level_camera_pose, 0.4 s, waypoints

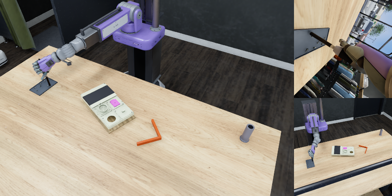R -658 881 1132, -87 34 36, -32 16 -93, 0, tips 65 96 79, 22 48 90, 5 38 84, -11 36 80, -28 40 74. Base. Camera 1021, 1 71 71, 100 -1 0
R335720533413534536468516407000t500500500i500500500m500500500r500500500l500500500 B500500500

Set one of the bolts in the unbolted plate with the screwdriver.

R336717529414533539464515408000t499499502i500498497m500499496r500499496l500499498
